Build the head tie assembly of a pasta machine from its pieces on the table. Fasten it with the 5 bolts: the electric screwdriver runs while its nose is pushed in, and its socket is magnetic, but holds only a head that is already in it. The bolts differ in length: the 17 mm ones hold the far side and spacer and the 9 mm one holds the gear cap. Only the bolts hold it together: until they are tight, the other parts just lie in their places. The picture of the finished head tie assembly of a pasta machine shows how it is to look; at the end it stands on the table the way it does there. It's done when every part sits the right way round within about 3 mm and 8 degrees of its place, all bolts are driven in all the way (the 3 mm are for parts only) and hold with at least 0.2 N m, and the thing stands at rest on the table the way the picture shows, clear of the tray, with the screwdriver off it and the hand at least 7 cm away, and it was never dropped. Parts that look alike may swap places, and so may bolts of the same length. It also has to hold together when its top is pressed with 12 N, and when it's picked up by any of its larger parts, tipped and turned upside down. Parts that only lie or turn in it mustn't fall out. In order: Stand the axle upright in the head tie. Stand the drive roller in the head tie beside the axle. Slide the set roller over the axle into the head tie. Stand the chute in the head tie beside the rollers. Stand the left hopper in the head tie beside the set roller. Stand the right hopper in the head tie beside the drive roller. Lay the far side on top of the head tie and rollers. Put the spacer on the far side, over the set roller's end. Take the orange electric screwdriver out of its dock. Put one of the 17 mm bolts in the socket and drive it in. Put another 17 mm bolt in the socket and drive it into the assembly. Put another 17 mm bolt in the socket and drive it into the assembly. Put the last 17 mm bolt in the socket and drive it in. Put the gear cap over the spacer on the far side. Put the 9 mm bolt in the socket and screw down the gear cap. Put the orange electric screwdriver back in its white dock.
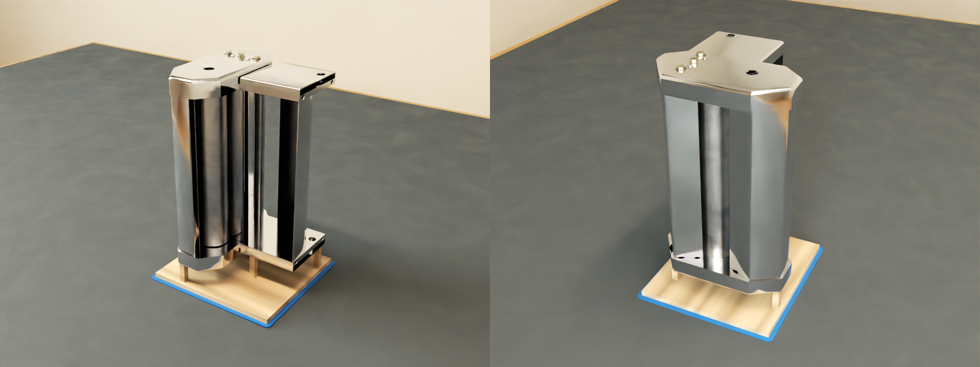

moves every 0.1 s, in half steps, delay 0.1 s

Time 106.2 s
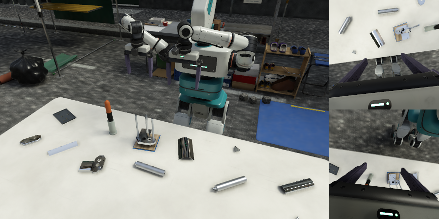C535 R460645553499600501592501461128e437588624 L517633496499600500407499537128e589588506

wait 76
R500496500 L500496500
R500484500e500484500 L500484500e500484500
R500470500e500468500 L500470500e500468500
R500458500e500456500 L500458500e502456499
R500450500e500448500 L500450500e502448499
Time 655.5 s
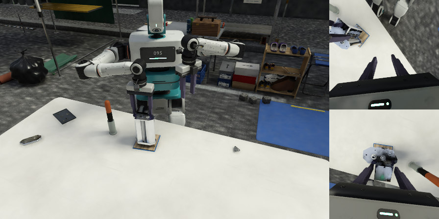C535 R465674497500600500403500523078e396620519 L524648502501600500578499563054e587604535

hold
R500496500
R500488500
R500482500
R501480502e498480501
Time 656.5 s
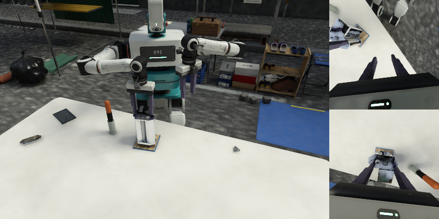C535 R467668489501600500403501523078e399614518 L524648502501600500578499563054e587604535

R506506482
R502510496
R500510500
hold
hold
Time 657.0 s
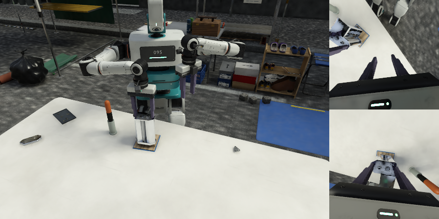C535 R468669486501600500403501523078e402615517 L524648502501600500578499563054e587604535

R500500500
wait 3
R500502500
R500506500
R500508500
R500506500
R500506500
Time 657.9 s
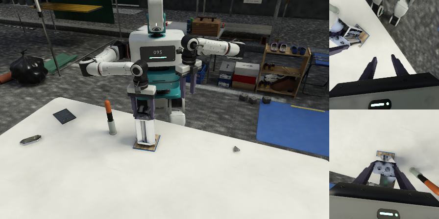C535 R468670485501600499403501523078e402615517 L524648502501600500578499563054e587604535

hold
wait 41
R500494500
R501474502
R501446502
R499430498e507450505
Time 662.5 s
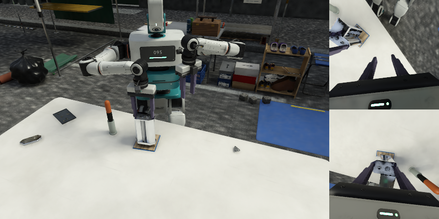C535 R468668486501600500403501523078e402614517 L524648502501600500578499563054e587604535

R500430497e508438509
R502438499e509442511
R500450500
R499462498e505470506
R499478498
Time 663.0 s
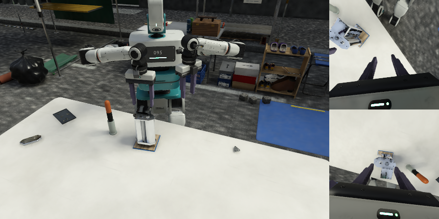C535 R468650485501600499403501523078e404601519 L524648502501600500578499563054e587604535

R500492500
R500498500
hold
hold
hold
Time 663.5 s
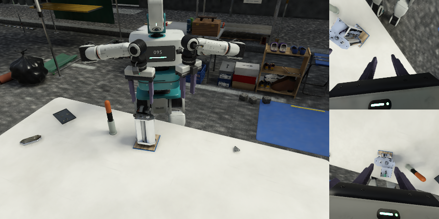C535 R468647485501600499403501523078e404598520 L524648502501600500578499563054e587604535

R496502501500502500500 L496500498 B497500492
R483502502500504500500 L485500495500504500500 B490500478
R461500507500508500500 L465498490500510500500 B483501463
R448498513500512500500 L452498491499512498500 B477501450
R451498513500512500500 L452500491499510498500 B473501439
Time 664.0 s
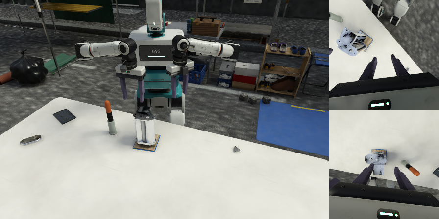C535 R453648493501600499406501535078e395599530 L510648502501600500585499552054e579603531

R456498514500510500500 L459500496500510500500 B470502433
R469498513500508500500 L470500499498508501500 B470502433
R488500508 L487500500498504501500 B471502436
R502500499 L503500497 B475501443
R513500491500496500500 L517500496500496500500 B480501454
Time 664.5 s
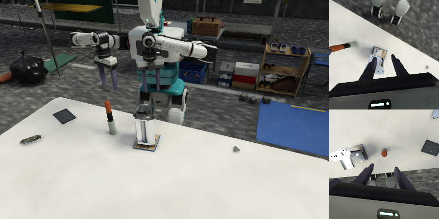C535 R419647526501600499422501563078e373600576 L476648517501600500597499522054e549603524

R527502482500492500500 L530500495500492500500 B486501468
R540502473501490502500 L542500493501490502500 B493500483
R546500468501488502500 L549502492501488502500e549500505
R540502470500488500500 L544502493500488500500
R527502482500492500500 L531500497500492500500
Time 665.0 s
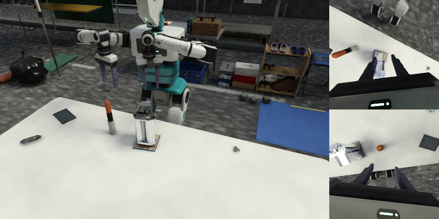C535 R421647530501600499422501563078e377599589 L478648521501600500597499523054e549603525

R515498493 L516500500
L506500500
hold
hold
R500500500
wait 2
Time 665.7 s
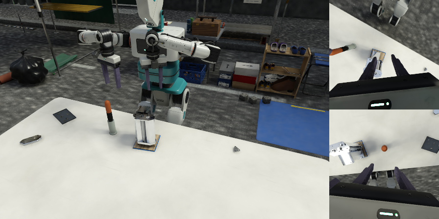C535 R424647528501600499421501561078e380599586 L482648521501600500597499525054e553604526

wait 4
L507504496500498500505
L529514488500494500500e535492510
L554524477500490500500
L572528467500486500500
L581534462500482500497e572522519
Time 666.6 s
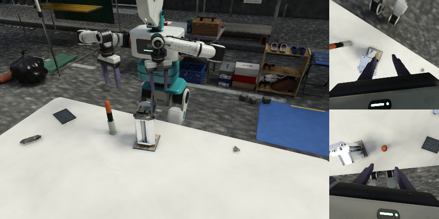C535 R424647528501600499421501561078e380599586 L490652517501600500595499531059e560604527

L586536462500480500500
L590534464500480500500
L589532462500480500507
L589530460500480500515
L591530461500478497500e554514535
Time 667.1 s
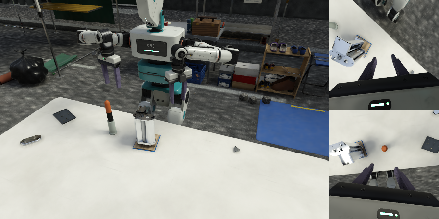C535 R424647528501600499421501561078e380599586 L514661506500600500588500548056e580611535

L589530462500478497497
L587528459500478500500
L587530459500476500500
L586530462499476498500
L586530462499476498500
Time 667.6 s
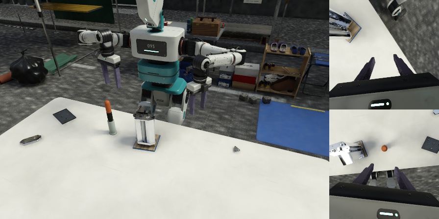C535 R424647528501600499421501561078e380599586 L539670495500600501575499566059e593616544

L586534465499476498500
L585538464499474498500e521506521
L585540464500472500500
L582542463500472500500
L583544465499472498500
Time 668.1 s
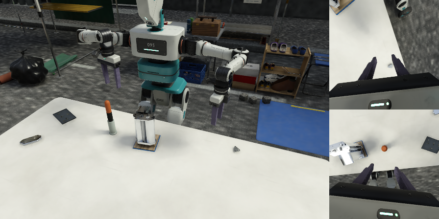C535 R424647528501600499421501561078e380598586 L563680485500600501556499583056e599619550

L582544466499470498500
L580546467499468498500
L573552468499468498500
L557558474497468500500
L537560481497474500500
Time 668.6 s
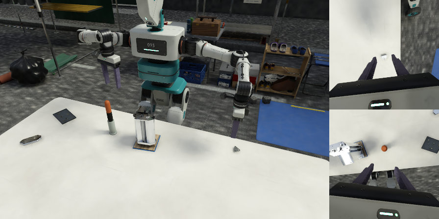C535 R424647528501600499421501561078e380598586 L584694476500600501529499596056e599622549

L516552491499484498500
L503538497
L499518498
hold
L500500500
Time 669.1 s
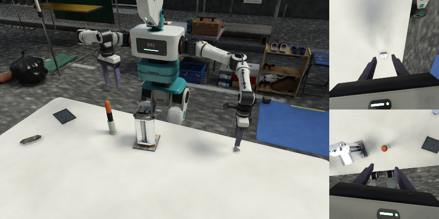C535 R424647528501600499421501561078e380598586 L587704474500600501519499598056e597625548

hold
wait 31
L500510500
L502534496
L502552493500502500500
L499548496
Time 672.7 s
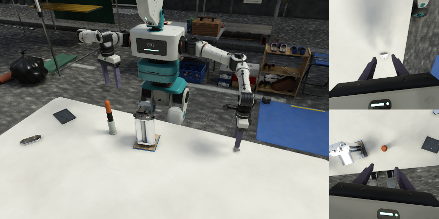C535 R424647528501600499421501561078e380598586 L588707474500600501519499598056e596626547

L497536500
L500524500
L502518499
L499514498
L499508498
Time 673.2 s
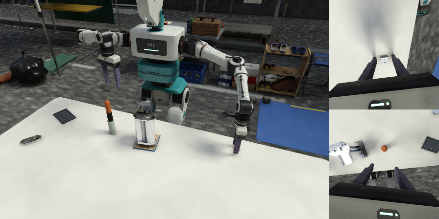C535 R424647528501600499421501561078e380598586 L588717473500600501520499598056e594630545

hold
hold
L500500500500500500460
L501500502500500500460
L501500502500500500460
L500500500500500500460
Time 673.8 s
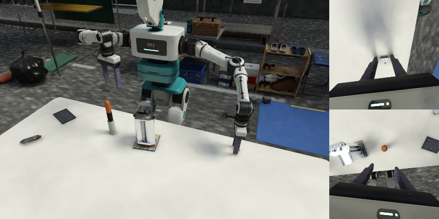C535 R424647528501600499421501561078e380598586 L588718473500600501520499598039e594630545

L499500498500500500490
L499500498500500500490
L500500500500500500490
hold
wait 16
L500490500
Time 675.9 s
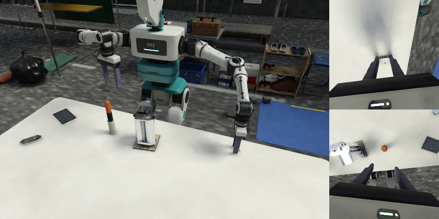C535 R424647528501600499421501561078e380598586 L588718473500600501520499598039e594630545

L503466500
L497442503
L480426507
L460424508
L440432507
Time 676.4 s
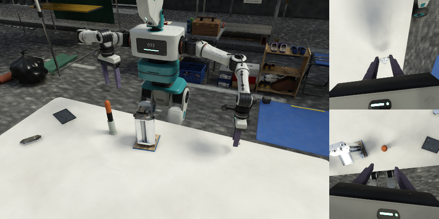C535 R424647528501600499421501561078e380598586 L585704474500600500520500598039e597627547

L427442508
L420448508e490482488
L418450510
L417452511
L415456512501502502500
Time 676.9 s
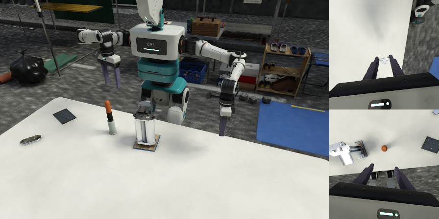C535 R424647528501600499421501561078e380598586 L564689476501600500520500598039e595622546

L417456511
L416456510
L410458512e465484472
Re500502500 L406462510
L409466510e457484469
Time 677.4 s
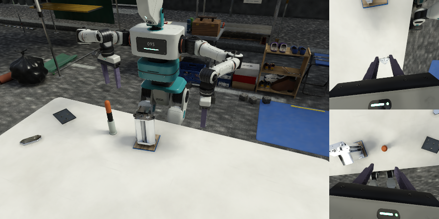C535 R424647528501600499421501561078e379597586 L540676479500600500521500598039e588619539

Re503504500 L413466512
L411460511e450480472
L413464509
L412462505
L413468507
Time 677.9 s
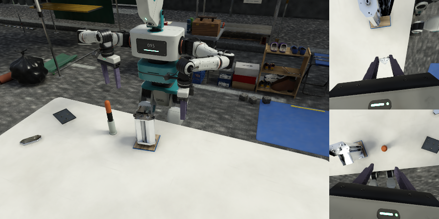C535 R424647528501600499421501561078e380599586 L515666482500600501521499598039e574615530

L412470508498502501500
L407470509
L406472510e423476485
L407476512
L405480513
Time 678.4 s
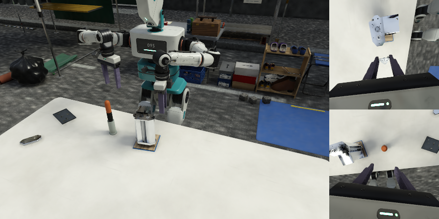C535 R424647528501600499421501561078e380599586 L489658484500600500521500598039e554610524

L404486512
L401492511
L411506511
L437528507e446504505
L464544502
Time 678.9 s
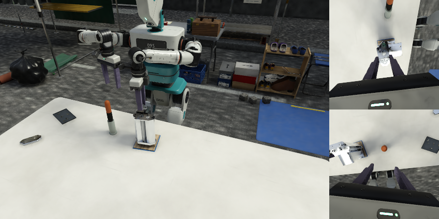C535 R424647528501600499421501561078e380598586 L464657488500600500521500598039e530607524

L484546500
L496536501
hold
L501504502
hold
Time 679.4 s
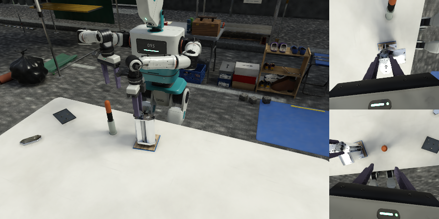C535 R424647528501600499421501561078e380599586 L461666488500600500521500598039e527611524

L500500500
hold
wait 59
L500500500500502500500
L498502501
L497504503500502500500
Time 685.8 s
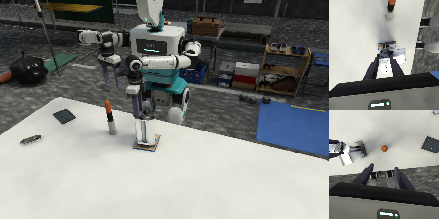C535 R424647528501600499421501561078e380599586 L461666488500600500522500598039e527611524

L497506503
L498506501
L501506502
L501504502
L500502500
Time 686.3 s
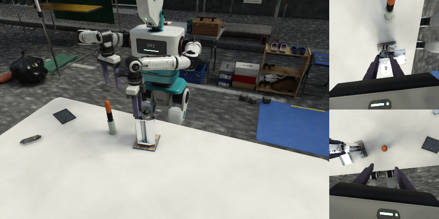C535 R424647528501600499421501561078e380599586 L460667489500600500523500597039e527612524

hold
L497502500
L496502501
L494502502
hold
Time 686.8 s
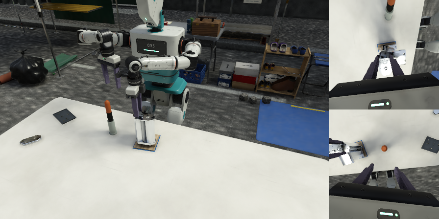C535 R424647528501600499421501561078e380599586 L460667489500600500523500597039e527612524

L496502501
hold
L498504501
hold
L503504500
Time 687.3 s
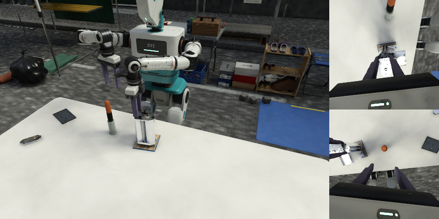C535 R424647528501600499421501561078e380599586 L459668489500600500523500597039e526612524

L504504499
hold
L500504500
hold
hold
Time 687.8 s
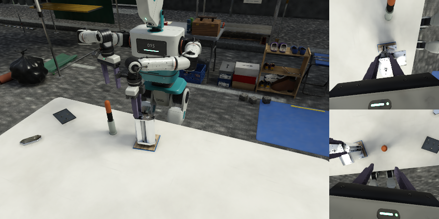C535 R424647528501600499421501561078e380599586 L459668489500600500523500597039e527613524

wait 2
L501502502502500499514
L501502502502500499509
hold
L501502502500500500500
hold
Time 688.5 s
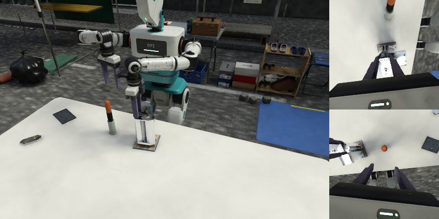C535 R424647528501600499421501561078e380599586 L459668489500600500523500597039e526613524

hold
hold
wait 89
L500500497
L499500496500500500460
L500500497500500500460
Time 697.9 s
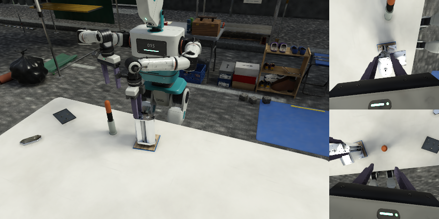C535 R424647528501600499421501561078e380599586 L460669489500600500523500597048e526613524

L502500499500500500460
hold
L500500500500500500460
L500500500500500500490
L500500500500500500490
L500500500500500500490
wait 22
L501500502
hold
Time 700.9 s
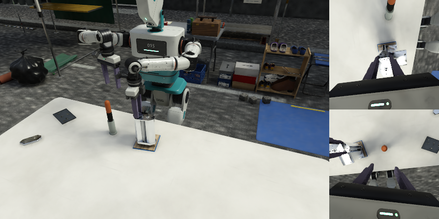C535 R424647528501600499421501561078e380599586 L460669489500600500523500597039e526613524

hold
L501500502
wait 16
L501500502500500500514
L501500502500500500509
hold
hold
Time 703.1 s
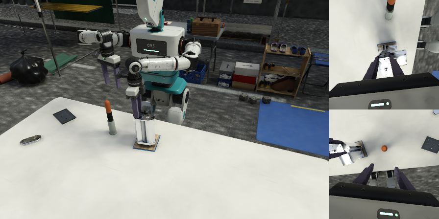C535 R424647528501600499421501561078e380599586 L460669489500600500523501597039e527613524

hold
hold
hold
hold
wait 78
L500490500
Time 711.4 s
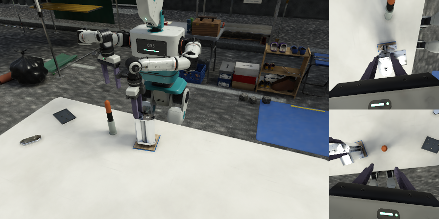C535 R424647528501600499421501561078e380599586 L460669489500600500523500597048e527613524

L500470500
L500450500
L500434500
L501430502e487458509
L501434502
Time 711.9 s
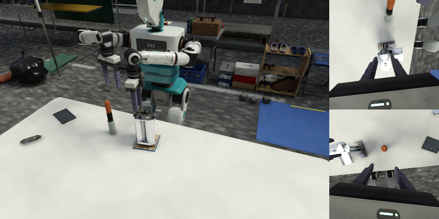C535 R424647528501600499421501561078e380599586 L460656489500600500523500597048e525608525

L500446500
L500458500
L501474502
hold
hold
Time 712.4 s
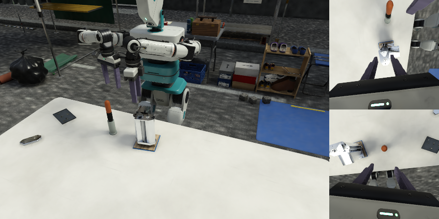C535 R424647528501600499421501561078e380599586 L460645489500600500523500597048e522601527

hold
L500500500
hold
R497500503 L494500500 B508500493
R487500509500504500500 L480500504500504500500 B522500479
R468502515500508500500 L457504505502508499500 B537499464
R459504520502510499500 L446504507502510499500 B548498455
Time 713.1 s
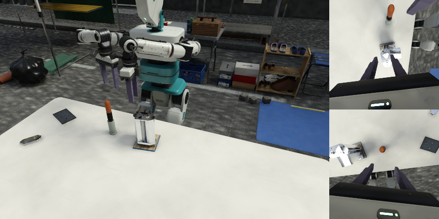C535 R419647528500600499423501564078e376599586 L453644487499600499527501596048e516600523

R467502520502510499500 L454502511500510500500 B551498452
R483500514 L475500508 B547498455
R501498504 L498498501 B538498464
R513498491500496500500 L519496494498496501500 B524499477
R524498479500492500500 L539498484498492501500
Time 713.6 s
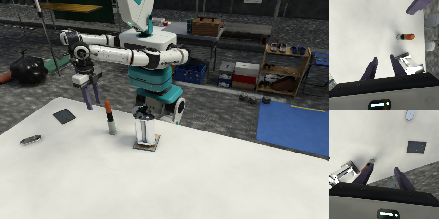C535 R385648522501600499440501580078e354599588 L410645475500600501548499588048e477600502

R535498473498490501500 L550498481500490500500e548498469
R532496475500492503500 L544496483500490500500
R514500485500494500500 L523500490
R502504493
L502500499
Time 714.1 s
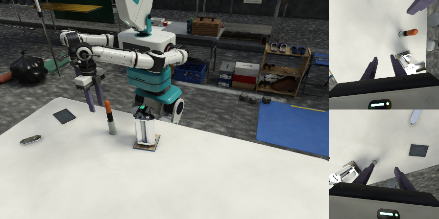C535 R389647516500600499435501576078e358598581 L417645470500600500543500590048e485600494

L501498502
hold
hold
hold
hold
